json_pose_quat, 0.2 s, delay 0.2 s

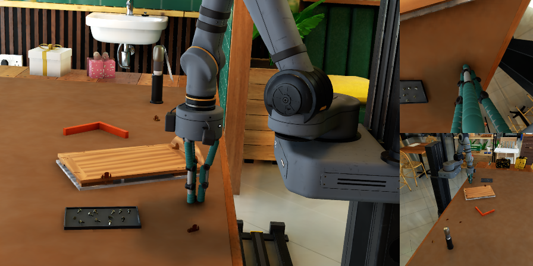R 329 17 15, 0 0 -100, -56 -83 0, 12. Base. Camera 340 1294 528, -1 -96 -28, -100 -1 6
{"arm": {"position": [0.329, 0.017, 0.015], "rotation": [0.002, -0.957, 0.292, 0.000], "gripper": 0.012}, "base": [0.000, 0.000, 0.000]}

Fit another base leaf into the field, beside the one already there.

{"arm": {"rotation": [0.002, -0.957, 0.291, 0.000], "gripper": 0.005}}
